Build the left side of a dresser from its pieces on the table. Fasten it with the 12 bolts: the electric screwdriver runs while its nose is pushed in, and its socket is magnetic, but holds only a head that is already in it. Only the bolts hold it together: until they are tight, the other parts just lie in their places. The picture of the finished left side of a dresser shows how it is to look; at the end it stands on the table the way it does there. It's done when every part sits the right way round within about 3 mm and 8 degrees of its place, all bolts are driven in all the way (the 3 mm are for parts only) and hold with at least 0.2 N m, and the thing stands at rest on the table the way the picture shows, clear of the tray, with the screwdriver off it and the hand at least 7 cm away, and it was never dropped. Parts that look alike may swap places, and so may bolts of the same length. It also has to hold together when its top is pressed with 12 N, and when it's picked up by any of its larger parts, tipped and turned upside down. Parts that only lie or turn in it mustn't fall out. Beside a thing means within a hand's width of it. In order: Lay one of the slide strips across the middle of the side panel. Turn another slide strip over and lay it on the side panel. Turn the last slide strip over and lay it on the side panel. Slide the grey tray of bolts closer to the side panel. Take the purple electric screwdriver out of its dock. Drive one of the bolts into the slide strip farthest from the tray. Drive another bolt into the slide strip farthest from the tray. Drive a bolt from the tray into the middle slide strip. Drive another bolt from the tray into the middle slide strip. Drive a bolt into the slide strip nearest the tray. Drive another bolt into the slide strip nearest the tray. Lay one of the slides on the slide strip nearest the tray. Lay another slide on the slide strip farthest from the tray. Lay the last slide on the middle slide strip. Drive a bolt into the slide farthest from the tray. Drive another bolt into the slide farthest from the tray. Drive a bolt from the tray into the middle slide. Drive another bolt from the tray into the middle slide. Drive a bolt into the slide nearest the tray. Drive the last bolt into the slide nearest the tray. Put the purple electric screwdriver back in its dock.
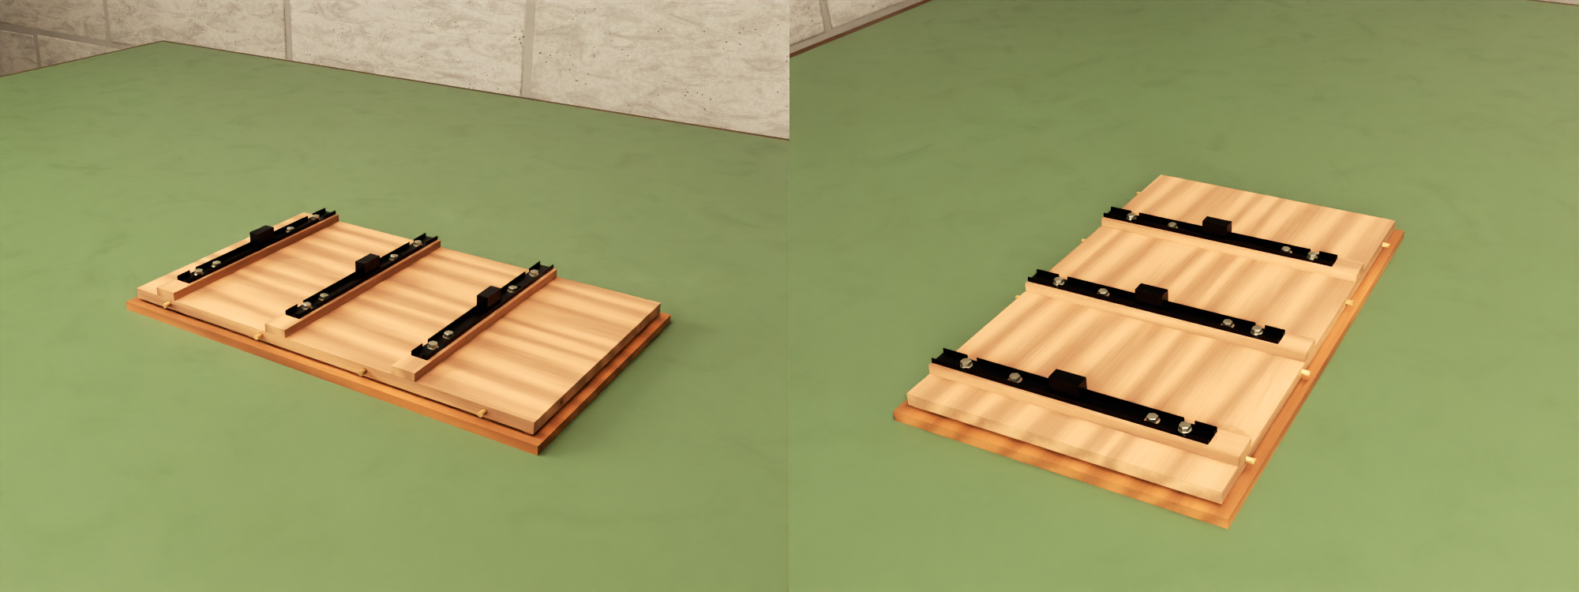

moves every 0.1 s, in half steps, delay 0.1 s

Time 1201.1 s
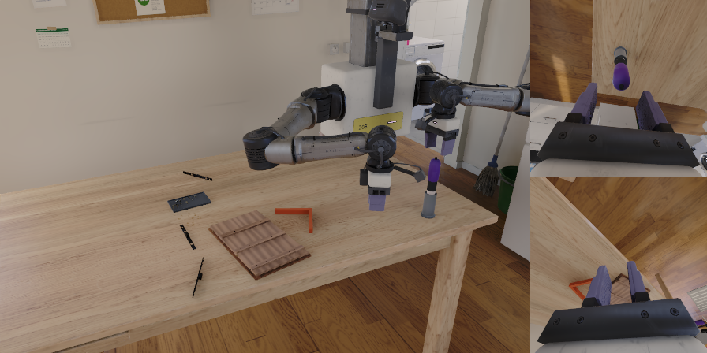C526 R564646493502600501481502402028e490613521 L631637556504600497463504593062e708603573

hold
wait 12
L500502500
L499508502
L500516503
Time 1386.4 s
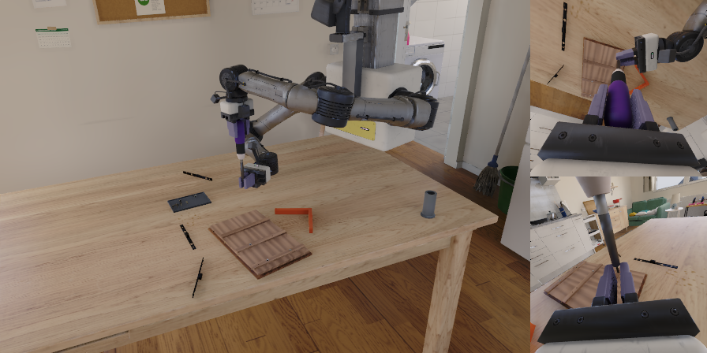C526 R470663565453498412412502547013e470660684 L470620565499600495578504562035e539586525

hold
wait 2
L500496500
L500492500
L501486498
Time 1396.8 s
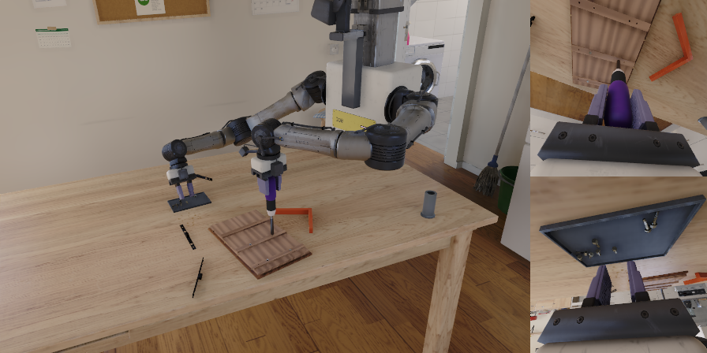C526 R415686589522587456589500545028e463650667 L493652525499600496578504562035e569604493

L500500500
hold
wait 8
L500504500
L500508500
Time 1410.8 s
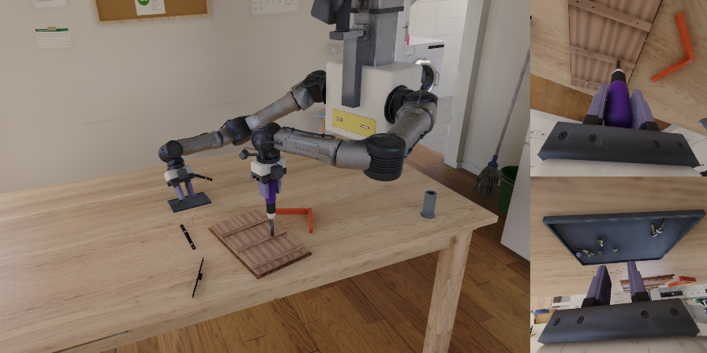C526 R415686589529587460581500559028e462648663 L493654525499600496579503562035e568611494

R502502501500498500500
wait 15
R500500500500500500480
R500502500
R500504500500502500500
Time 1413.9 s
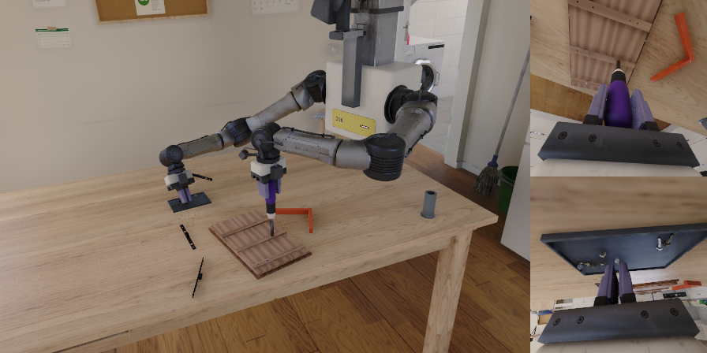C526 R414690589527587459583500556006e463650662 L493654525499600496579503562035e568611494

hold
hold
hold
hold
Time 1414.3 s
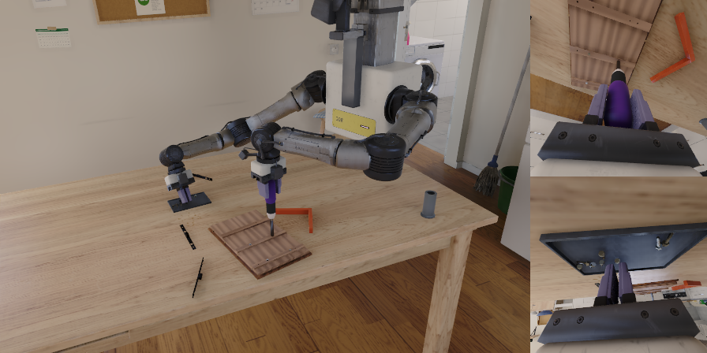C526 R415690589527587459583500556006e463650662 L493654525499600496579503562035e568611494

hold
hold
R503502500
L503512500
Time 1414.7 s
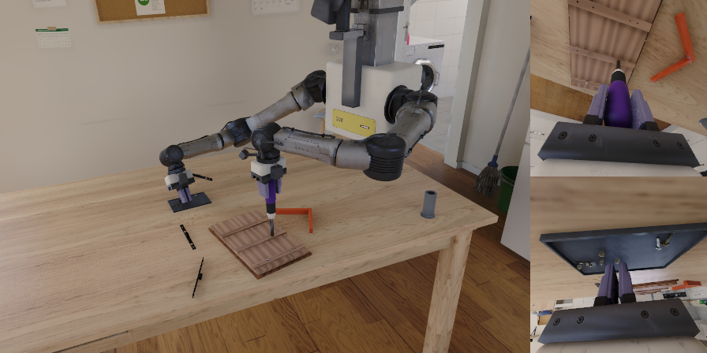C526 R415690589527587459583500556006e463650662 L493654525499600496579503562035e568611494

R504506501
R506508502
R506508502 L500512500
R503508502
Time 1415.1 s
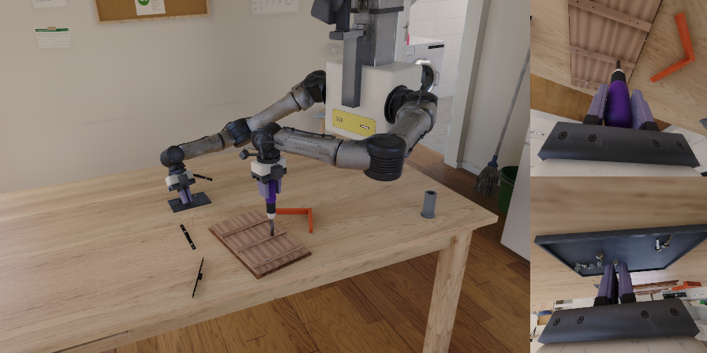C526 R415691589527587459583500556006e463651663 L493654525499600496579503562035e568611494

hold
R502500501
hold
hold
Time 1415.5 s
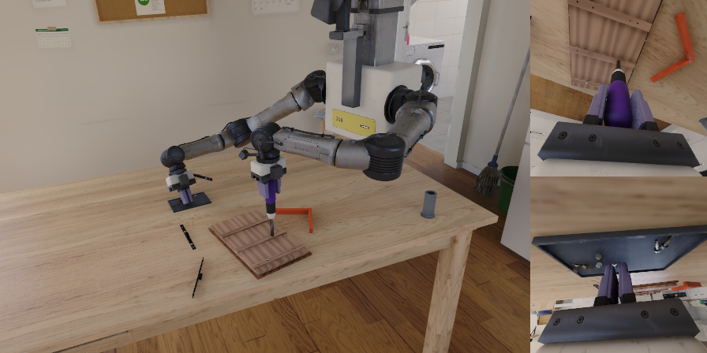C526 R416691589527587459583500556006e463651663 L493654525499600496579503562035e568611494

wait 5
R500502500500500500497
hold
hold
R502502501500500500506
hold
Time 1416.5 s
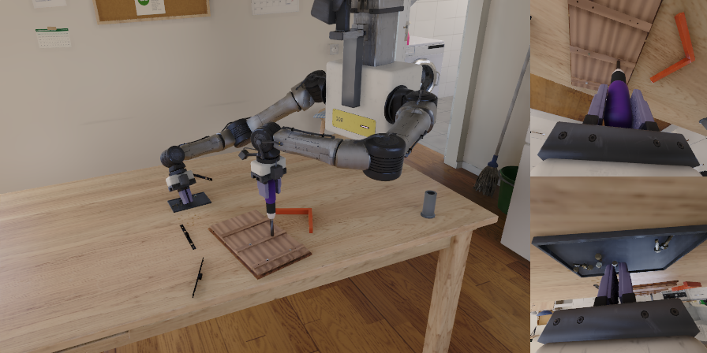C526 R415691589527587459583500556003e463651663 L493654525499600496579503562035e568611494

R500502503501500498506
hold
hold
R502500501
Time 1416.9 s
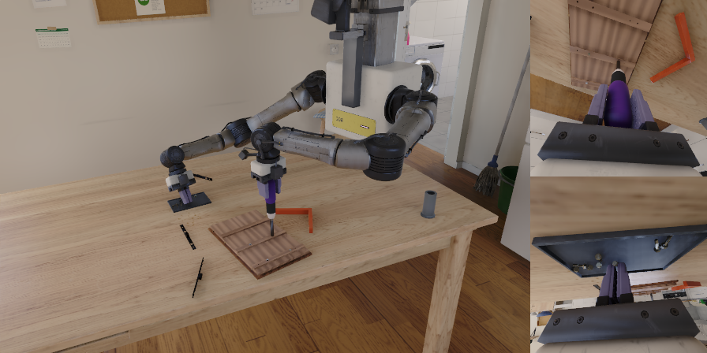C526 R415691589528587460583500556002e463650662 L493654525499600496579503562035e568611494

R500498500
R500492500
R502482501
R500474503
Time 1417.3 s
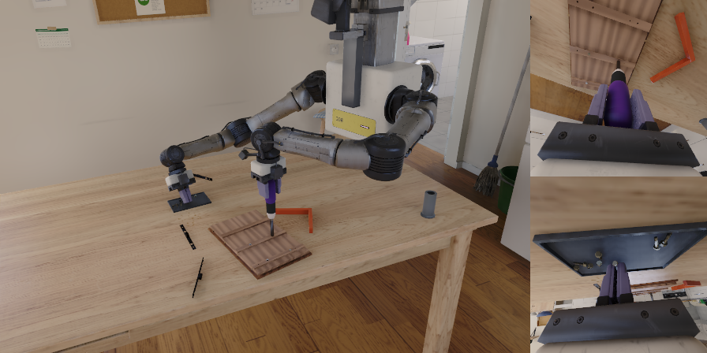C526 R416690589528587460583499556002e463650663 L493654525499600496579503562035e568611494

R502470501
R500472500
R500484500
hold
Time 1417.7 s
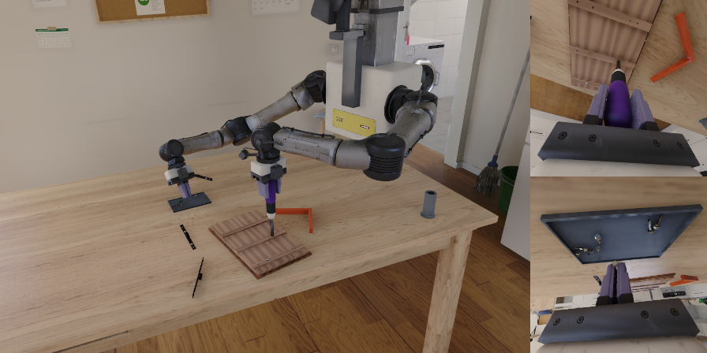C526 R415684589528587460583500556002e462648664 L493654525499600496579503562035e568611494

hold
hold
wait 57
R502498501499500502500
R502494501500498503500 L503510500
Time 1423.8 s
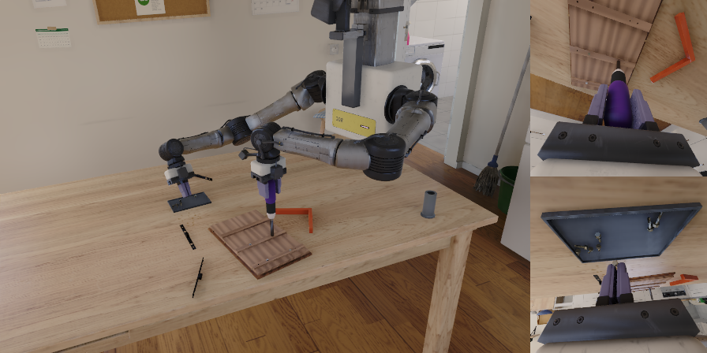C526 R416684589528587460583500556002e462649664 L493654525499600496579503562035e568611494

R503490500502496507500 L503508500
R507486498503492512500 L503504500
R512488497502488520500 L502502501
R516490495502484527500 L502502504497500500500
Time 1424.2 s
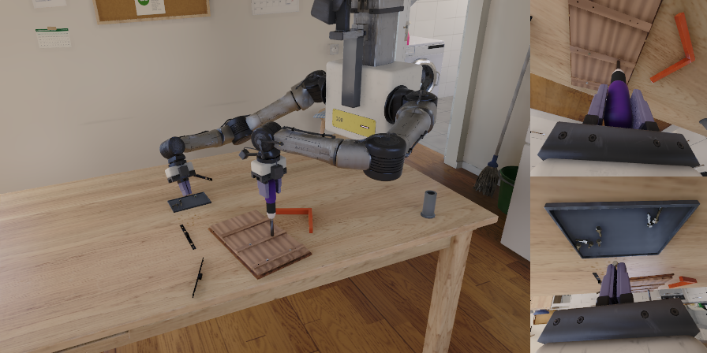C526 R417682588523590462580505560002e462648666 L493654525499600496578503562035e569611494

R519492495504482531500 L504504508492500501500
R519492495505482532500 L506506515489500501500
R521492493505480532500 L507506523483500502500
R519494492503480532500 L505508532478500503500
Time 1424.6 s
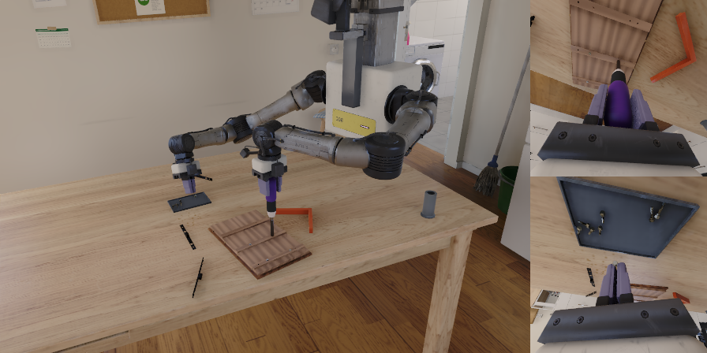C526 R421680587506594467568520570002e462649671 L494653527497599490578509562035e567609495

R520494490503482532500 L506510538473500502500
R519494489504482534500 L506512538473500502500
R519492489505480532500 L507512533478500503500
R520492490505480532500 L506512528480500502500
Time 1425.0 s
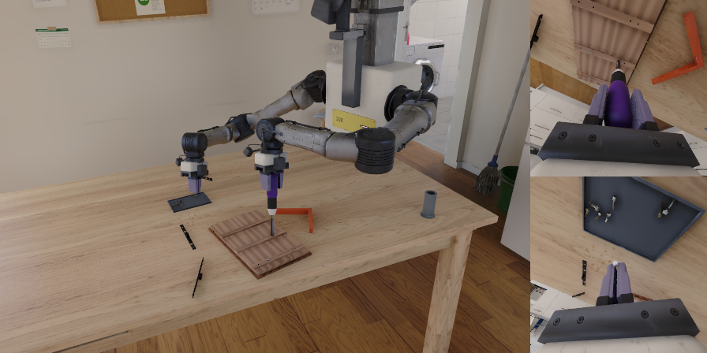C526 R425679585487594469551533580002e463649674 L495654534495595470578523559035e561607499

R522492492504482534500 L506508522486500502500
R522494492503482532500 L505502514492500501500
R520494490504480531500 L504494508
R521492489505480532500 L502482504
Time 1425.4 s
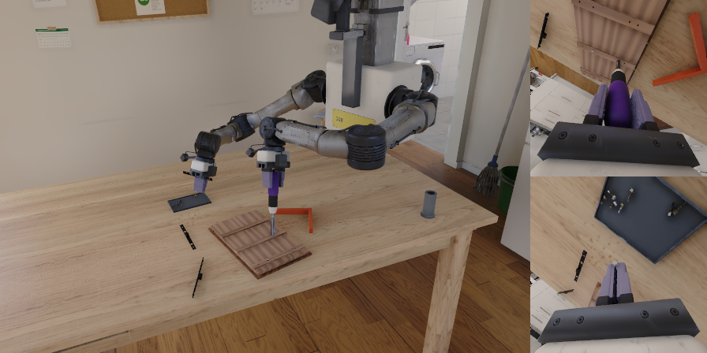C526 R430678584469590469530540587002e463649677 L496655538492591460577531556035e558606501

R520490488504482534500e499494507 L499470502e499472502
R518490486504482534500 L498464499e498452503
R520490488504480534500 L497472500e499456504
R523492490503480532500e501506506 L499478502
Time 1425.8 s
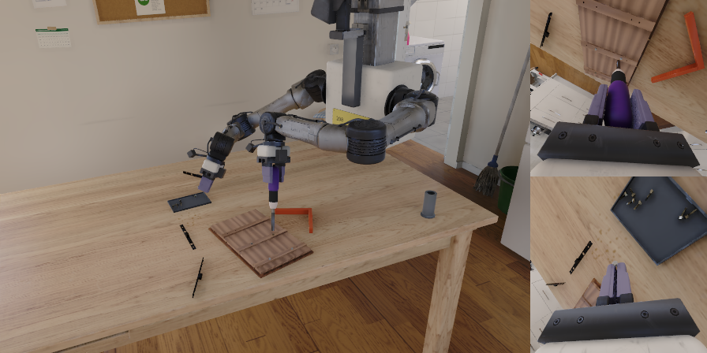C526 R434676581452581466507542591002e463649678 L496649539493592461577530556035e558599501

R522492492504482531500 L500486500
R519486489504482534500
R520492488504482534500 L498500499
R521488489504480534500
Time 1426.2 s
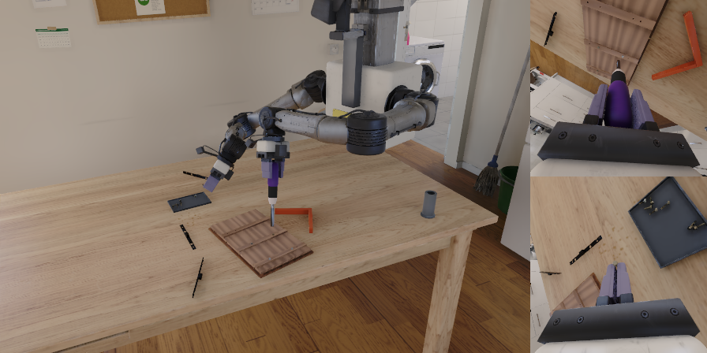C526 R439674579439568461484538591002e464650679 L496647539493592461577530556035e558597501

R520490490505480532500
R520490490504482534500
R521490489504482534500
R523490487504480534500
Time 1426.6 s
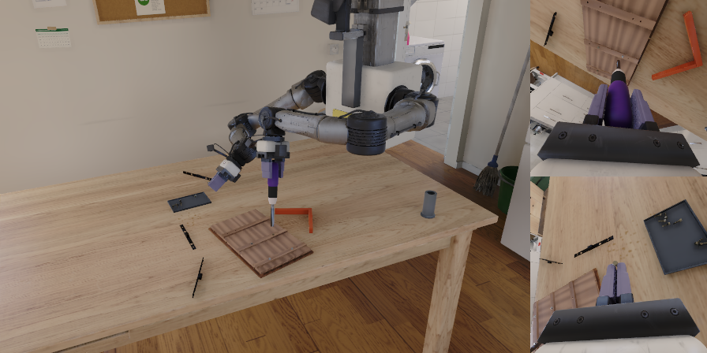C526 R443672577429553454463528589002e464651680 L496647539493592461577530556035e558597501

R523490487503480532500e500498503
R523490487503482532500
R523488487504482534500
R524488486505480532500
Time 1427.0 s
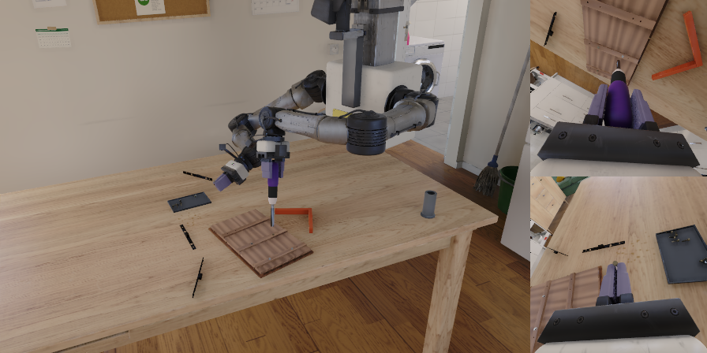C526 R448670575425537444445514582002e464651680 L496647539493592461577530556035e558597501

R524486488505480532500
R524486488504480534500
R526488490504482534500
R523486490504482534500
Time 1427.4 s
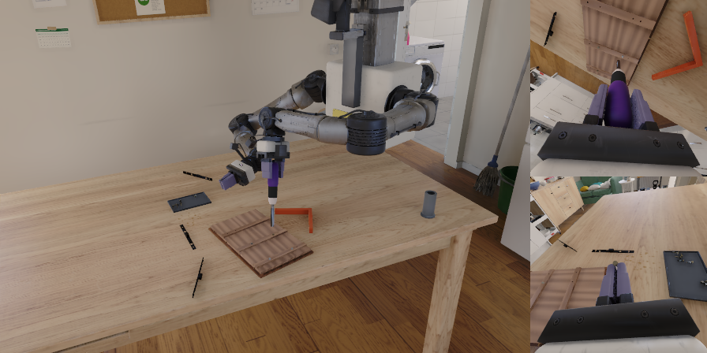C526 R453668573427521434432495574002e465651681 L496647539493592461577530556035e558597501

R524486488504480534500e496492505
R524488488504480534500
R525490487503482532500
R527490488504482531500
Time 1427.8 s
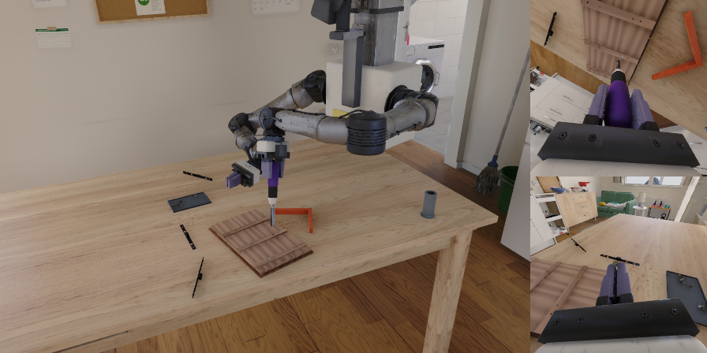C526 R458665570434505425426475563002e464651681 L496647539493592461577530556035e558597501

R527488488505480532500
R527488488504480534514
R524492488504482531506
R523494490504484528500e494490498
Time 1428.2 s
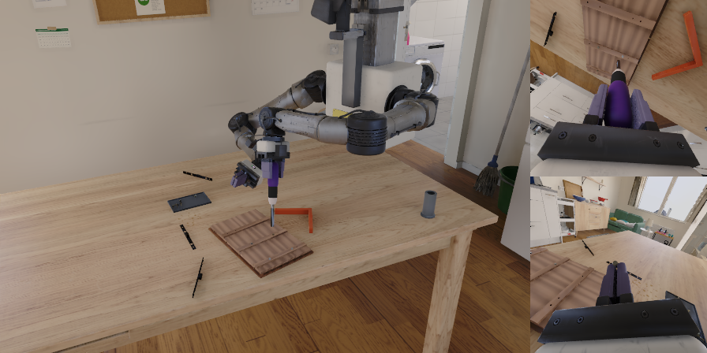C526 R463663568445493416427455552002e464650682 L496647539493592461577530556035e558597501

R516496492503488522500
R511496496502492514500
R507498498501496506500
hold
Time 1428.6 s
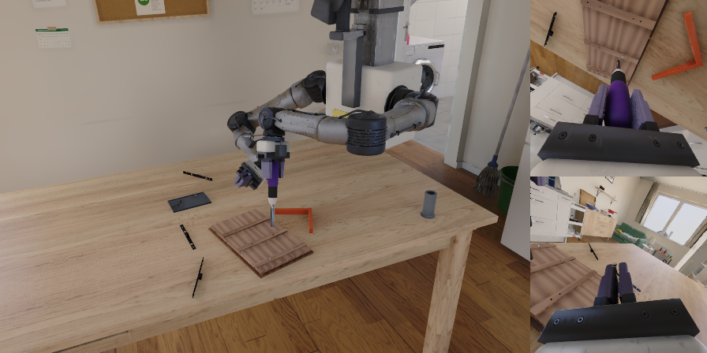C526 R466662566453488412430444545006e463649682 L496647539493592461577530556035e558597501

hold
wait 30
R500500500500500500494
R500500500500498497500 L496490502
R500500500498498493500 L492480504503500500500
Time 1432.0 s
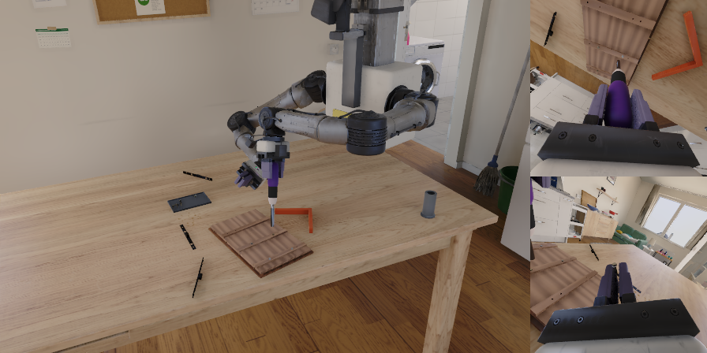C526 R467662566454488412430445545006e463648682 L496647539493592461577530556035e558597501

R500502497495500486500 L483460509508500499500
R502504497493500479500 L475442513515500497500
R505502496489498471500 L468422515520500498500
R505500496489496466500 L464410517522500497500
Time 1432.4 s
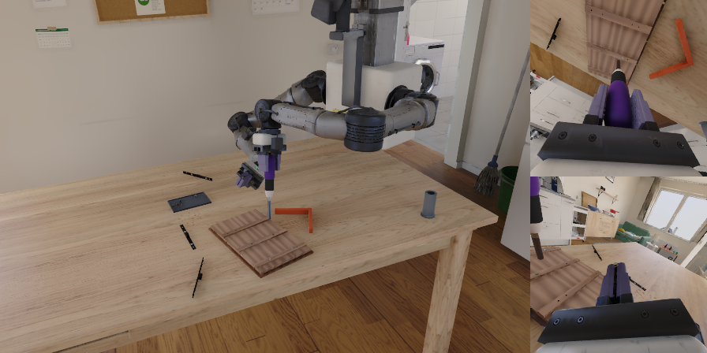C526 R467662566453490412423456546002e464650682 L491638541495595469578523558035e556593504

R507502498488498463500 L461404521522500497500e485446526
R506504499488498463500 L462404526524500498500e483438532
R506504499487498465500 L463414532522500497500
R504502498489498469500e502504501 L462430536520500498500
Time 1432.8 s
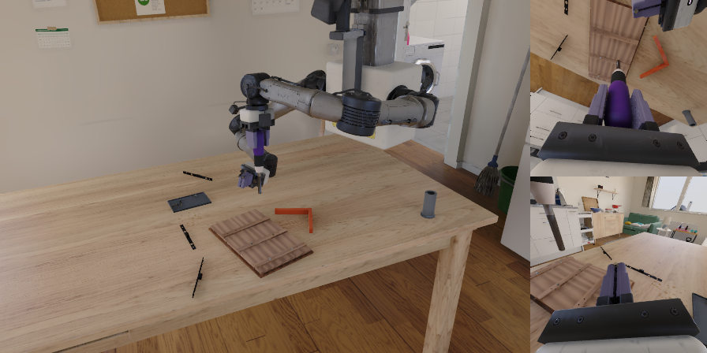C526 R469663565453495412414482548002e466653682 L484618546497599486578511562035e552583510

R506502499492498474500 L461454541514500498500
R503500500494498482500 L461474543507500501500
R502500501496498489500 L464496546503500500500
R500500500 L470506548e471496541
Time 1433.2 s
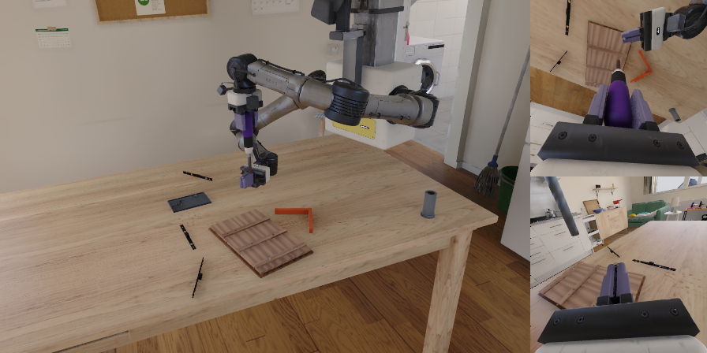C526 R470663565453497412412500547002e466653683 L475610555498600495578504562035e544581520

L475508542
L483504532
L490504520
hold
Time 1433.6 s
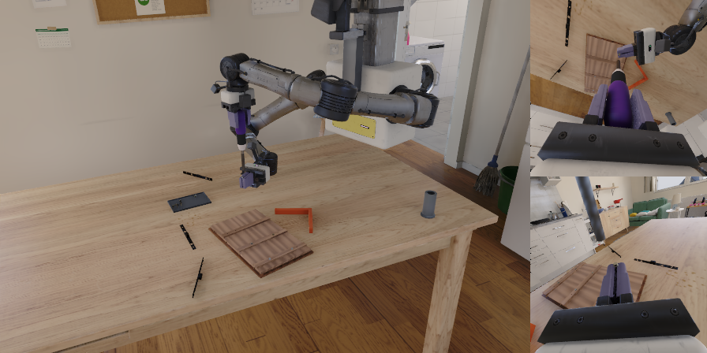C526 R470663565453498412412501547002e466653683 L471611564499600496578504562035e540581526

hold
L498498499
hold
hold
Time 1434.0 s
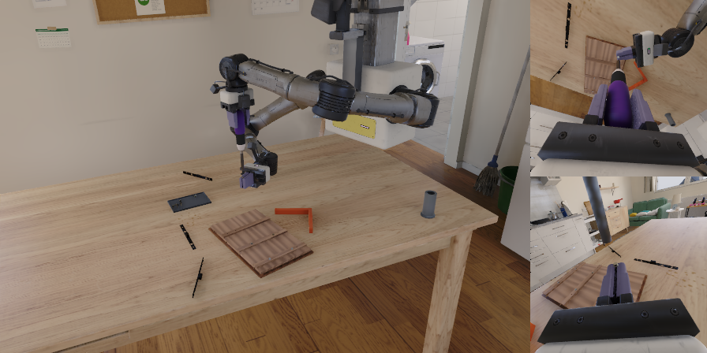C526 R470663565453498412412501547002e466653683 L470612564499600496578504562035e540581526

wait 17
L500500500
L499506502
L499512502
L498520503
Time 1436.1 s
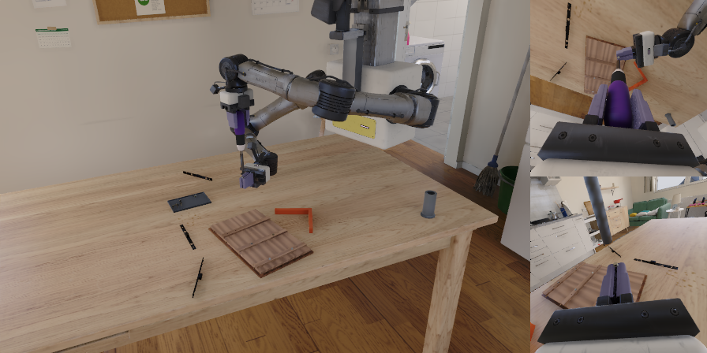C526 R470663565453498412412501547002e466653683 L470613564499600495578504562035e539582526

L496522502
L496522502
L500518500
L500512500
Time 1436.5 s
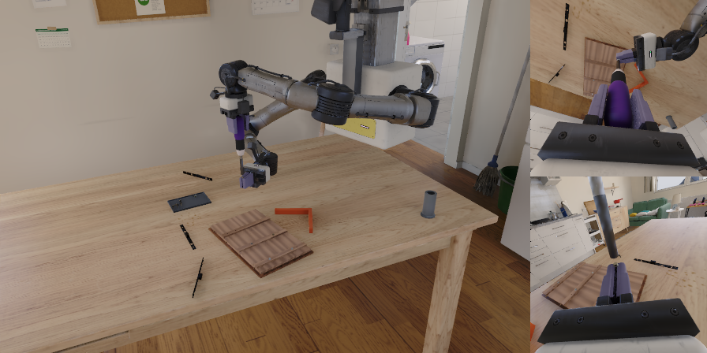C526 R470663565453498412412501547002e466653683 L469618565499600496578504562035e539585525

L498508499
L498506499
L501508498
L501510498
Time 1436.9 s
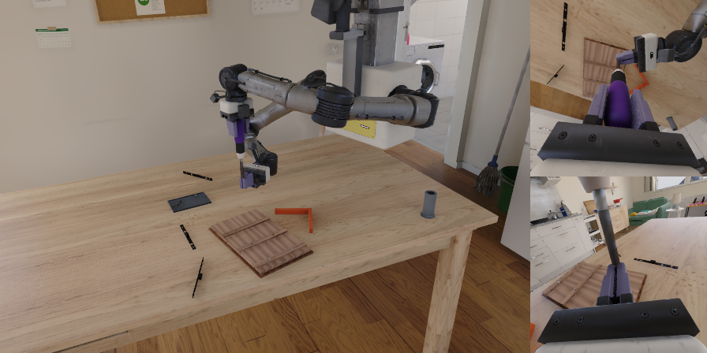C526 R470664565453498412412501547002e466653683 L469620565499600496578504562035e539586525

L500512500
L500512500
L500512500
L501510498
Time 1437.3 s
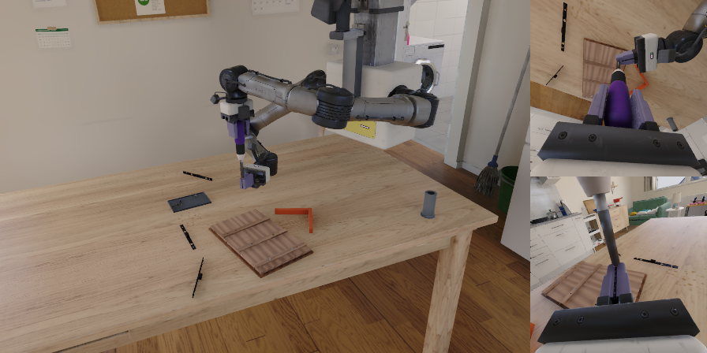C526 R470664565453498412412501547002e466653683 L470621565498600496578504562035e539586525

hold
hold
L500506500
L500500500
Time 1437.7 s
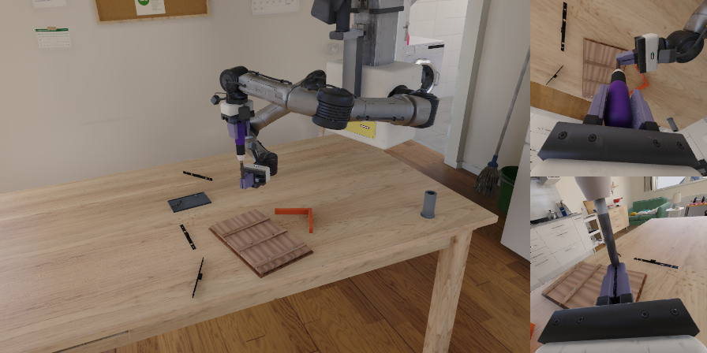C526 R470664565453498412412501547002e466653683 L470621564498600496578504562035e539586525

L502498501
L502500501
hold
hold
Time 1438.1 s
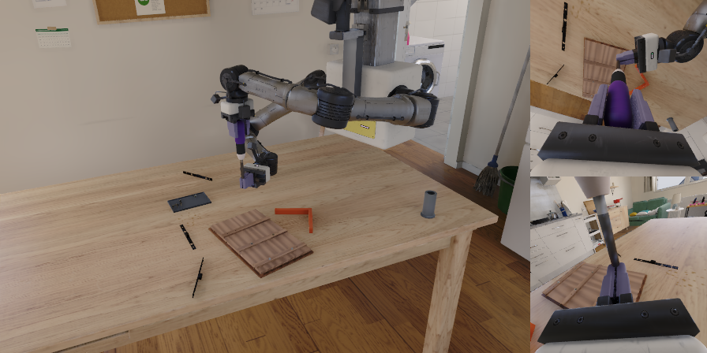C526 R470663565453498412412501547001e466653683 L470620565498600495578504562035e539586525

hold
hold
hold
hold
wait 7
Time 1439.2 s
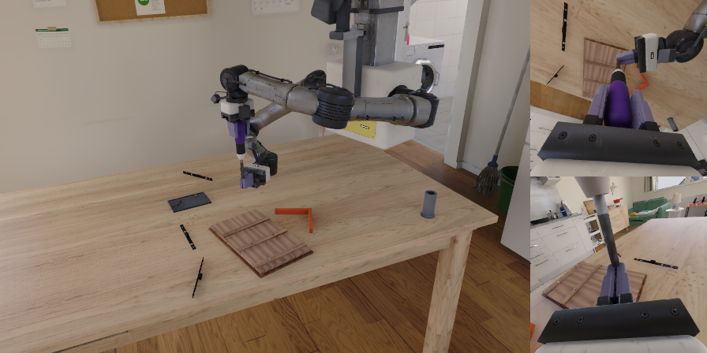C526 R470664565453498412411501547001e466653683 L470620565498600495578504562035e539586525

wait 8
R500498500500500500514 L500502500
R500498500500500500512 L500500500
L498498499
hold
hold
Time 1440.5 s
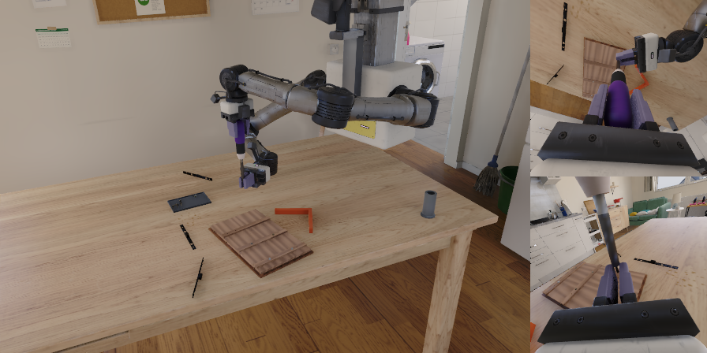C526 R470663565453498412411501547014e466653683 L470620564499600496578504562035e539586525

hold
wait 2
L500496500
L500490500
L498484499
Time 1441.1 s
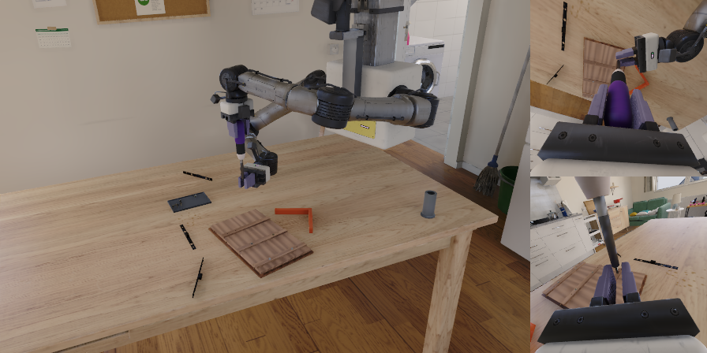C526 R470663565453498412412501547013e466653683 L470620564499600496578504562035e539586525

L497476498e502482504
L498476493
L497490478
R498500499498500499515 L494512459
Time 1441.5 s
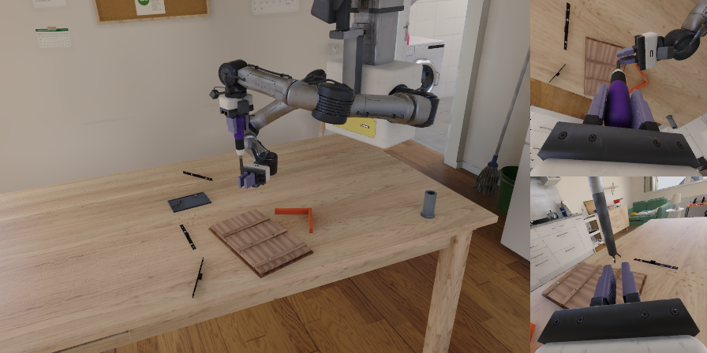C526 R470663565453498412412501547013e466653683 L469616562498600496578504562035e540583525

R494500501498502496500 L487534445
R490502503500504490500 L482550435
R484506508501508483500 L484564429
R477508510500510477500 L488568430
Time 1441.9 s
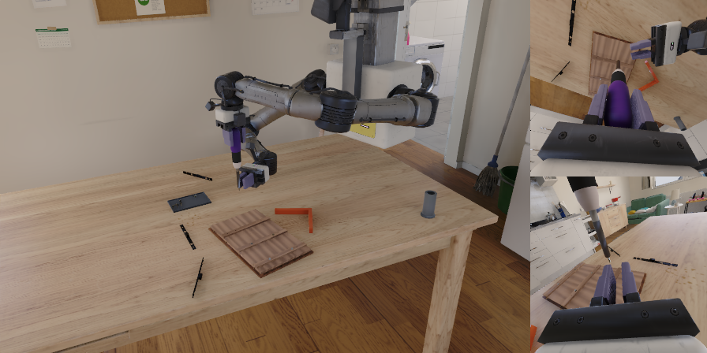C526 R468664566451501413413508549019e466653683 L466626549499600496578504562035e541590520

R471512511501512470500 L490568434e513534477
R467512513500514464500 L488564440
R465510513500516464500 L490556451
R465512513500514464500e492488504 L493546467
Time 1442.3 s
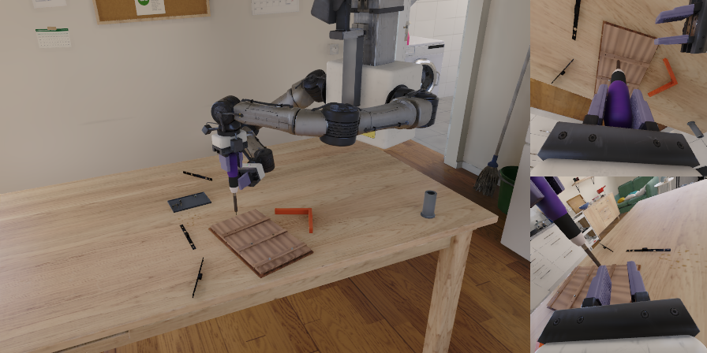C526 R462666568444514418423528558028e466652685 L464641536499600496578504562035e543598516

R466514514500514464500 L495528484
R465514516500514464500 L499512494
R466512514500514464500 L500502500
R466514514500516464500
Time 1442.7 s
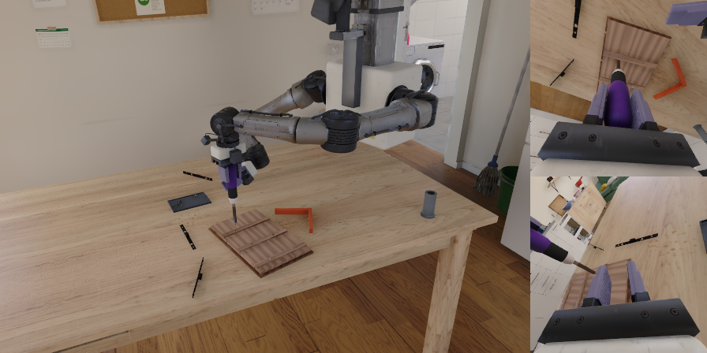C526 R455669571442529424440547565028e465649686 L464645534499600495578504562035e543600516

R468516515501516466500
R468514515501514466500e492482507
R469514514500514464500
R467514513500514464500
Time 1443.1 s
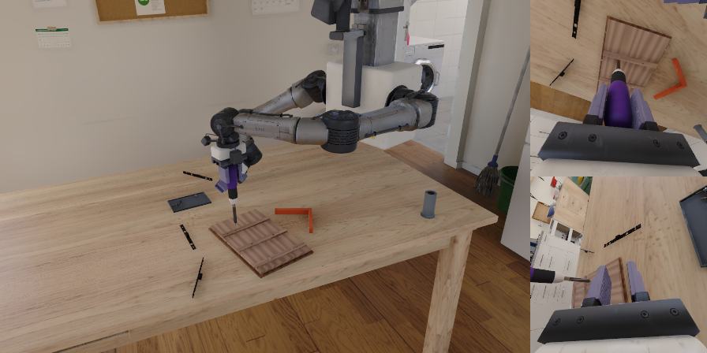C526 R448672574443545431462560570028e463646687 L464645534499600495578504562035e543600516

R469514514500514464500
R469514514500514464500
R471512515500514464500
R469512517500516464500e492480504
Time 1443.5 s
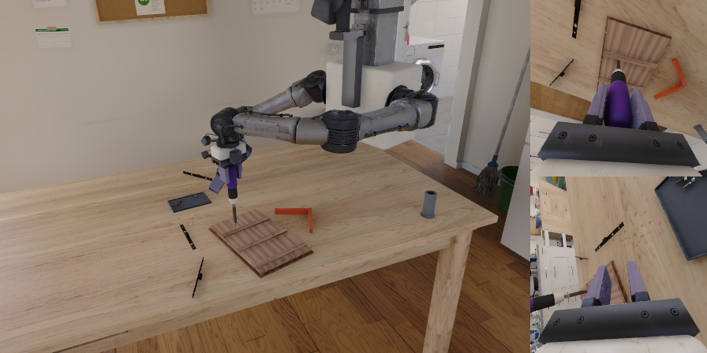C526 R442674577450559436487567573028e462644689 L464645534499600495578504562035e543600516

R471512515500516464500
R473514512500514464500
R473512512500514464500
R472512514500514464500
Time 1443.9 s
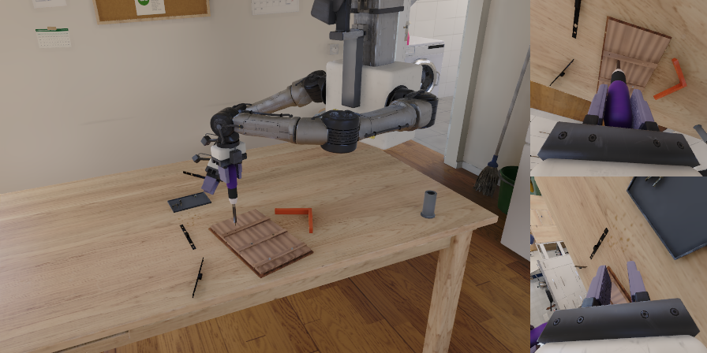C526 R436677580461571441513567573028e461641689 L464645534499600495578504562035e543600516

R469512514500514464500
R469512514501514466500
R470512512500514464500
R471510511499514466500
